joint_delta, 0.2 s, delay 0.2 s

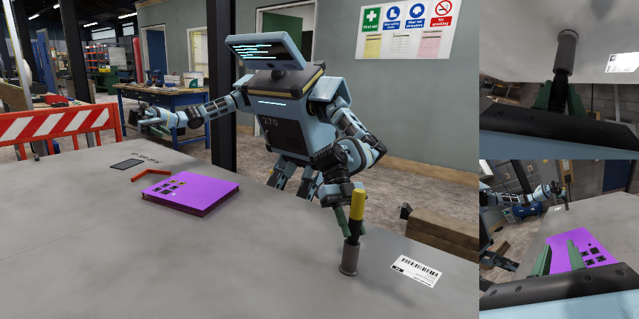R joints 94 26 -28 43 -65 101 -80, 639 -211 224, -12 96 -24, 99 12 0, 30. L joints 76 53 -30 73 19 -78 59, 630 648 120, 40 61 -69, -84 55 0, 30. Torso joints 370. Base. Camera 1274 894 523, -67 -67 -32, -71 70 0

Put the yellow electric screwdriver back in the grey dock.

R500500500501500500501500 L502507482499508509513470
